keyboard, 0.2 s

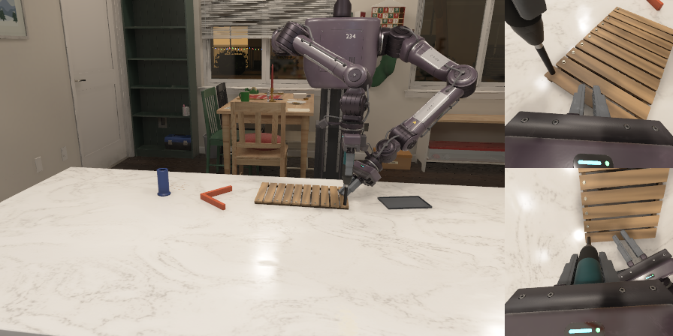R 303 377 1190, 0 100 0, 16 0 99, 33. L 315 485 1271, -73 63 -28, -36 1 93, 12. Base. Camera 1273, 0 30 95, 100 0 0

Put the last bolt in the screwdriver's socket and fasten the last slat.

R> x33
